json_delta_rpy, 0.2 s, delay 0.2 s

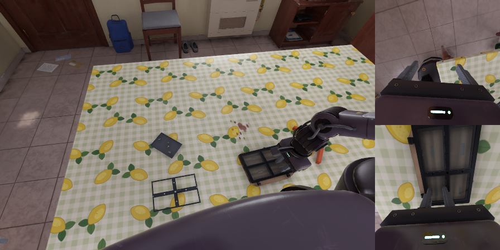R 252 -464 28, 1 0 -100, 100 -10 1, 26. L 263 458 131, 0 0 -100, 86 -51 1, 98. Base. Head -20 55. Camera 120 -25 696, 54 -20 -82, -34 -94 0

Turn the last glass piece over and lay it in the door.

{"right": {"position": {"x": 0.7, "y": 1.0, "z": 8.2}, "rotation": {"roll": 0.0, "pitch": 0.1, "yaw": 0.5}}}
